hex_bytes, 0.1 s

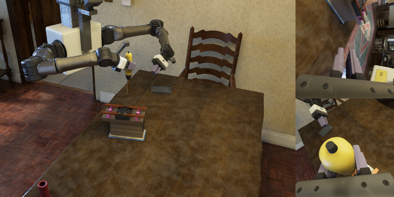R -66 641 1412, 68 47 57, 64 0 -76, 35. L 72 812 1705, -48 49 -73, -65 -76 -8, 10. Base. Camera 1046, 2 51 86, 100 -4 0

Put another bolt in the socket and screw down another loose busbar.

800800800800800800C8675D74E7539157078F9E4F800800800
